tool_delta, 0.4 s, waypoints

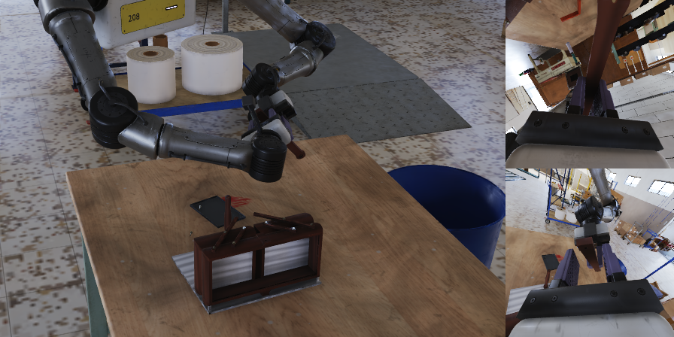R 44 725 1605, -1 -2 100, 83 -56 0, 40. L 88 789 1676, 30 43 -85, 83 -56 0, 17. Base. Camera 1174, 1 46 89, 100 -2 0

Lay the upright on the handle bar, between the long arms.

R501500469500500500500 L502498501501501499483 B500500500
